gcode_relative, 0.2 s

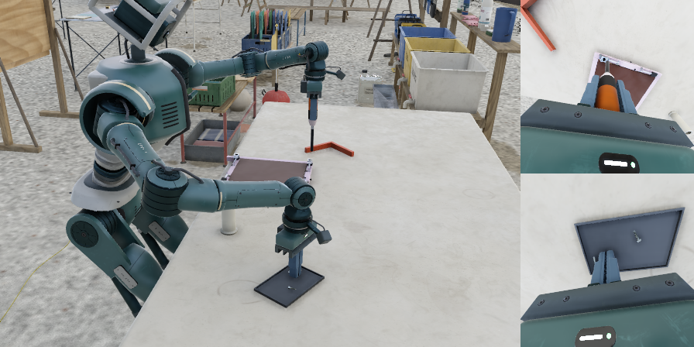R 505 -311 15, 0 0 -100, -44 -90 0, 2. L 496 310 211, 0 0 -100, 6 -100 0, 30. Base. Camera 586 -1358 738, -14 90 -41, 99 16 1

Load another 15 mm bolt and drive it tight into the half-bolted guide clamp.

T1 G91 G1 X-2.5 Y4.4 Z10.1 A2.1 B-0.2 C-2.0 S0.1
T2 G91 G1 X-2.6 Y-13.0 Z11.8 A0.0 B0.0 C0.0 S0.0
